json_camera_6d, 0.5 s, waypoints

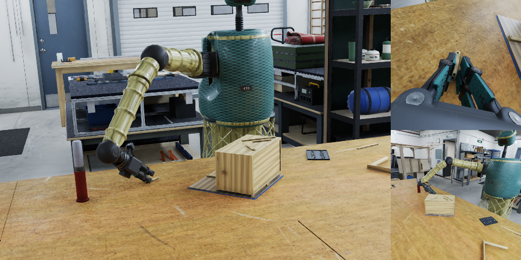R -193 182 1899, 54 44 72, 76 11 -64, 12. Base. Camera 626, -5 -97 -22
{"arm": {"position": [-0.193, 0.182, 1.899], "rotation": [0.362, -0.892, 0.271, 0.760, 0.114, -0.640], "gripper": 0.012}, "base": [0.000, 0.000, 0.000]}

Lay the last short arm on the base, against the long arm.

{"arm": {"position": [-0.188, 0.167, 1.890], "rotation": [0.362, -0.891, 0.272, 0.760, 0.113, -0.640], "gripper": 0.010}, "base": [0.000, 0.000, 0.000]}
